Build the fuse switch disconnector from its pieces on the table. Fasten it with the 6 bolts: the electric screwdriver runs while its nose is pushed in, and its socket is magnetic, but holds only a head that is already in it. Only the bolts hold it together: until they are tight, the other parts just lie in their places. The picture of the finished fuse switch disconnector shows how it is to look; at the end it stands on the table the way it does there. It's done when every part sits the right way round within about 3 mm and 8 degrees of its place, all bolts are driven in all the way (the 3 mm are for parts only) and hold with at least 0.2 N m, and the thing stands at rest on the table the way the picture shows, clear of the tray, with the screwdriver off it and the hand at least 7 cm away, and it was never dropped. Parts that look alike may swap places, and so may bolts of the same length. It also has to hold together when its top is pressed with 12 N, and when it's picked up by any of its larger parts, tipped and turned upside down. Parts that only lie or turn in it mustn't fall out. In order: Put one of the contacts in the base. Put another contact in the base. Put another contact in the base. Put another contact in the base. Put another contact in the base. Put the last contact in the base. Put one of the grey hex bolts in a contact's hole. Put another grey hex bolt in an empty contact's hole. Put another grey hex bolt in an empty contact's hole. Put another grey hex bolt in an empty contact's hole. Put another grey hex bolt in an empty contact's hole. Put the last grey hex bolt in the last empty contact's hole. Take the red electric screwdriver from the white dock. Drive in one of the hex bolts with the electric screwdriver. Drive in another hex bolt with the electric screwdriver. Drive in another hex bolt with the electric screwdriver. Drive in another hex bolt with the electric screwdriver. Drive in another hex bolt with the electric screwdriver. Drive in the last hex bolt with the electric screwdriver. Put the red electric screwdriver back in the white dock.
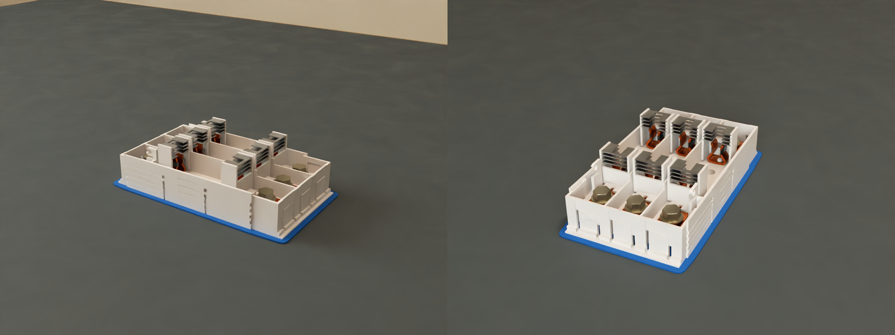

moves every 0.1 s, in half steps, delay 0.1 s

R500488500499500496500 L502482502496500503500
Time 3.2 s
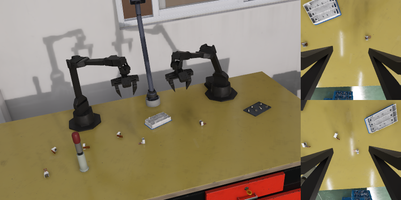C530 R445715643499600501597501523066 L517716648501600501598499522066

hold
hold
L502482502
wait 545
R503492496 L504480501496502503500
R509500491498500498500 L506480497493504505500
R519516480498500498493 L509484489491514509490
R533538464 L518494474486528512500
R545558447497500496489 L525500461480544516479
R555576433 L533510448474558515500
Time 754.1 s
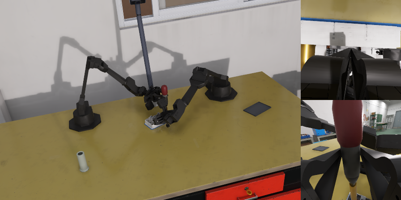C530 R500735669586499449449497414031 L478770666447548570420498440000

R504416501
R504412501
R504408501498500484500
R503410496
R501420496502500488500
hold
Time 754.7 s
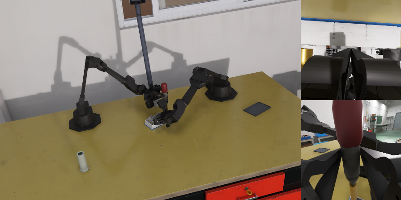C530 R501731669586497450450497414031 L478770666447548570420498440000

hold
R500440498
hold
hold
hold
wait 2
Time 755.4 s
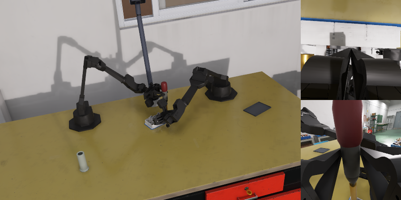C530 R501729669587498450450497414031 L478770666447548570420498440000

hold
hold
hold
hold
hold
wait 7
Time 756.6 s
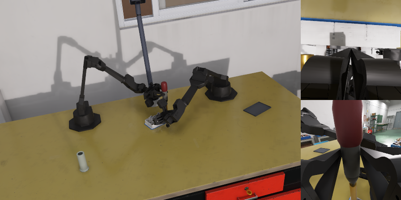C530 R501729669587498450450497414031 L478770666447548570420498440000

hold
hold
hold
hold
hold
hold
hold
R500444498
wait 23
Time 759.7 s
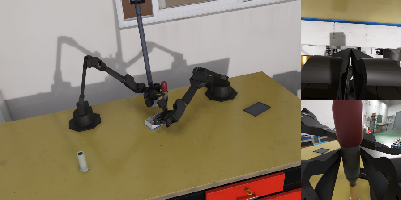C530 R501729669586498450450497414031 L478770666447548570420498440000

hold
R498448500
R496450503
R487452510498498486500
R477450521496496481500
R466448530495494479500
R459444539495492477500
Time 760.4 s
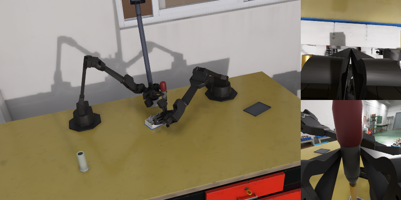C530 R499729670587496450450497413031 L478770666447548570420498440000

R459444537495494475500
R464446532495494477500
R475458523
R486474514495496489500
R493482509
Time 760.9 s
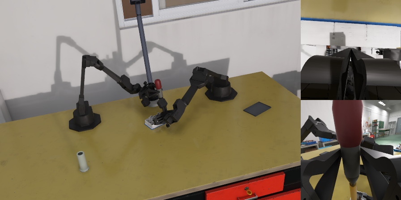C530 R493728676588488454453498412031 L478770666447548570420498440000

R497482506499498494500
hold
R499482506
hold
hold
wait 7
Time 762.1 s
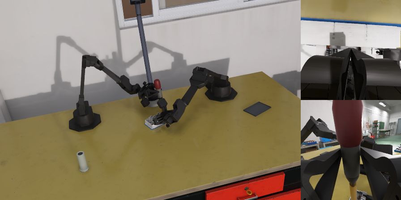C530 R492728677588488454454498411031 L478770666447548570420498440000

hold
hold
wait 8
R500482502
R500484500
R501486496501500494500
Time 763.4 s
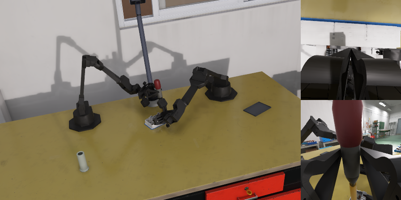C530 R492728677588488454454498411031 L478770666447548570420498440000

R501490494
R501494492501502494500
R501498490501502494500
R501500490
R501498492501500494500
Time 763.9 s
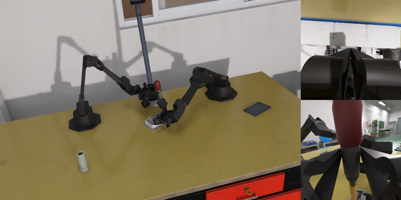C530 R492730676588488454453500412031 L478770666447548570420498440000

R501496494501500494500
R501492496
R500490498
R500490498
R500490500499500496500
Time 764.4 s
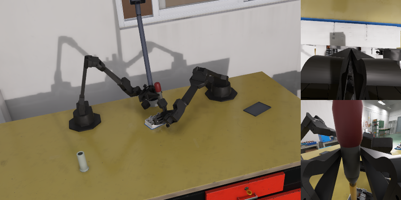C530 R492732675588488453453501412031 L478770666447548570420498440000

R499490504
R499488508499498496500
R497476510499498494500
R494466511499496492500
R494464513
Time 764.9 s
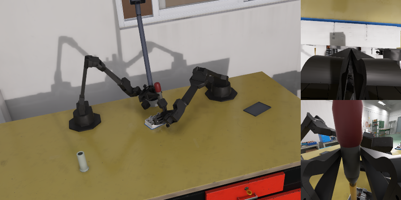C530 R492732675588488454453501412031 L478770666447548570420498440000

R494464513
hold
hold
R496464512501498490500
hold
hold
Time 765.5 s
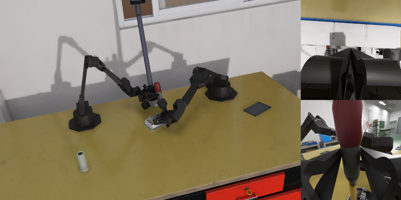C530 R492732676588488454454500411031 L478770666447548570420498440000

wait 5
R499470510501498492500
R498482512501498494500
R501492510500498498500
R501498508
R501502508500498500500
R501508506500498502500
R501510506501498504500
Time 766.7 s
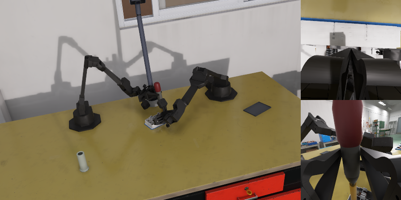C530 R492732676588488454454500411031 L478770666447548570420498440000

R501514506
R499516506
R499516506501498504500
hold
hold
R499514506
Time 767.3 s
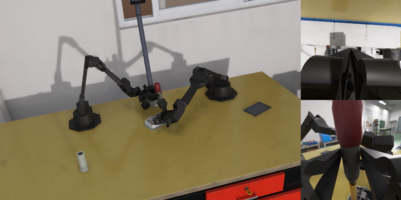C530 R492733676588488454454501411031 L478770666447548570420498440000

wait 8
R499504506
R497492504502498500500
R499480504503498496500
R502470502503500494500
R502464502501500490500
R502460500
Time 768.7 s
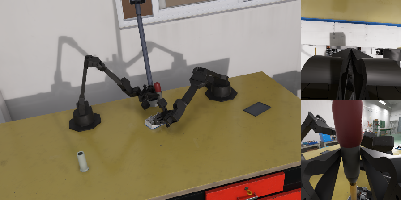C530 R492733676588488455454500411031 L478770666447548570420498440000

R502454500502500488500
R502448498500502486500
R502442498
R502436498
R500430498502500488500
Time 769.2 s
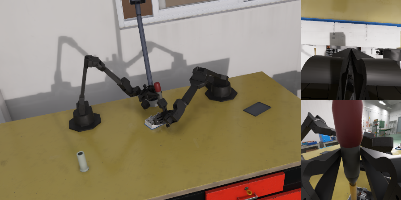C530 R492732676588488454454500411031 L478770666447548570420498440000

R498426498
R499428496
R499434494502502488500
R499442494
hold
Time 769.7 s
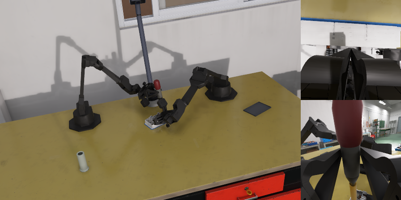C530 R492728676588488454454500411031 L478770666447548570420498440000

hold
R500448498
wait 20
R502458500
R504470503499500492500
R505478507
R509484509497500494500
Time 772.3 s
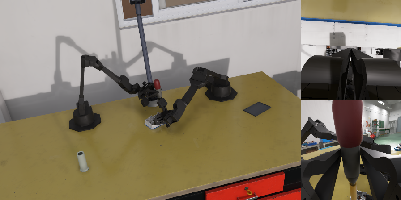C530 R492727675588489453453501412031 L478770666447548570420498440000

R512490514495500495500
R514492516492500497500
R512492516492498497500
R510490513
R511488511
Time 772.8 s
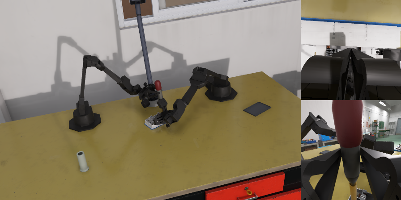C530 R493730677588489454453497412031 L478770666447548570420498440000

R509484509
R507484509
R503488506499498494500
R501488506499498496500
R501488508
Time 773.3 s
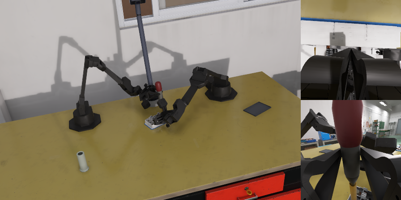C530 R493732678588489454453496412031 L478770666447548570420498440000

R500488512
R500490516499496496500
R500488518
R500488518
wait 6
R502488518
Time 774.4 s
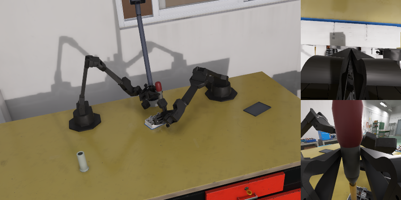C530 R493733678588489454453495412031 L478770666447548570420498440000

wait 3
R502488516
R500490512500496498500
R501496510500496500500
R501500506502498500500
R499504504502498502500
R500508502504498503500
R500510502
R500512502
hold
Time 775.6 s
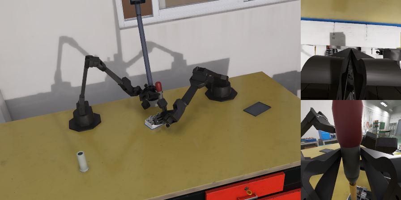C530 R493733678588489455454494411031 L478770666447548570420498440000

hold
R497510504
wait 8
R497504504
R497492504502498500500
R497480504503500496500
R500470500503500494500
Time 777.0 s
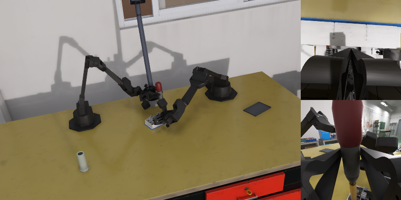C530 R493733678589489455454494411031 L478770666447548570420498440000

R500464498503502490500
R503458496504502488500
R503454494
R505452495503502490500
R509450493505502491500
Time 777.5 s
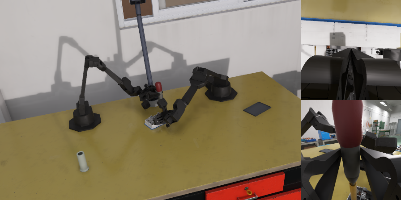C530 R493733677588489454454495412031 L478770666447548570420498440000

R511450491505502493500
R513448490507500495500
R514448488507500495500
R514448488507500495500
R515446490507500495500
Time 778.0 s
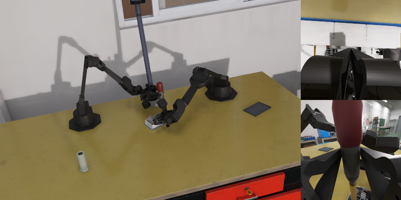C530 R495733676588494454453496412031 L478770666447548570420498440000

R513446492
R511446491505502493500
R509446493
R507444495
hold
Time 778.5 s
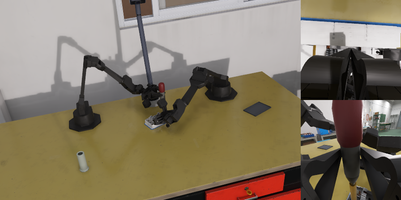C530 R497733675588500453453496412031 L478770666447548570420498440000

R504444497
hold
hold
hold
hold
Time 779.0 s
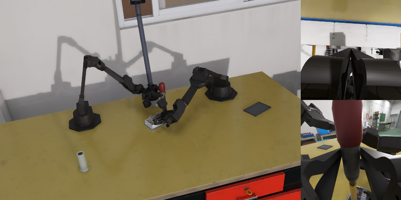C530 R497733675588500453453496412031 L478770666447548570420498440000

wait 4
R502446498
R502456498499500490500
R502476498499500494500
R500490498499500496500
R500496498500498498500
R500500498
R500500500500498500500
R500504498
R500508498502500502500
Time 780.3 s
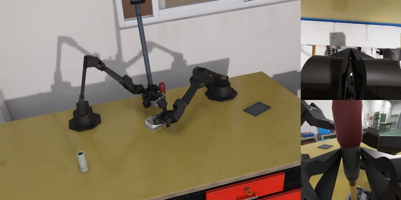C530 R497733675589500454454495411031 L478770666447548570420498440000

R500512498
R498514498
R498514498
R498514498502500502500
R498514498
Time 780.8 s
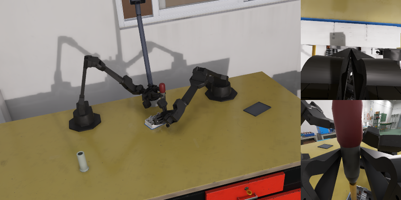C530 R497734675589500454454495411031 L478770666447548570420498440000

hold
hold
hold
hold
R496512497
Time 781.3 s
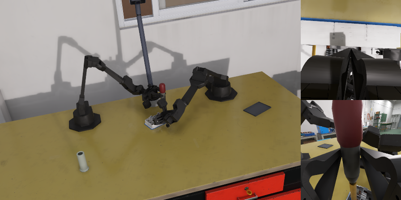C530 R497735675589500454454495411031 L478770666447548570420498440000

hold
R496514497
hold
R498514498
hold
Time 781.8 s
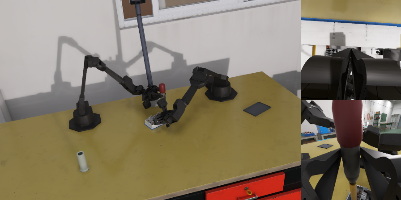C530 R497735675589500454454495411031 L478770666447548570420498440000

hold
R498512498
R498512498
R498512498
R498514498
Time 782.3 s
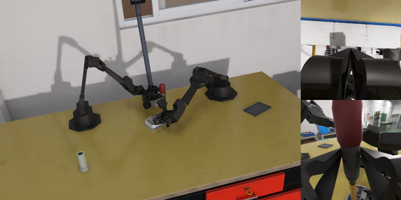C530 R497735675589500454454495411031 L478770666447548570420498440000

hold
hold
R496512497
hold
hold
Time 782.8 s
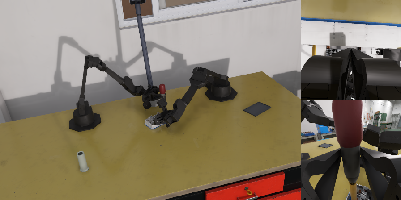C530 R497736675589500454454495411031 L478770666447548570420498440000

R498512500
hold
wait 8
R498504500
R498488500502500498500
R498476500503500496500
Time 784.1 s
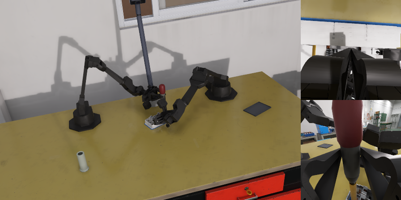C530 R497736674589500454454496411031 L478770666447548570420498440000

R500466500501500494500
R502462502501500492500
R504458503501500490500
R503452504502500488500
R503446504500502486500
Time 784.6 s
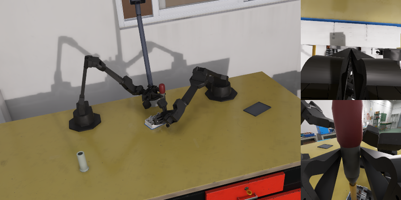C530 R497735674589500454454496411031 L478770666447548570420498440000

R503440504
R503436504
R505432507498500484500
R505428507
R505424507
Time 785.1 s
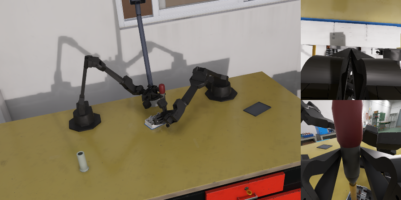C530 R497735674588500453453497412031 L478770666447548570420498440000

R503422504
R504422503
R504424503
R502430502500498488500
R502432502501498490500
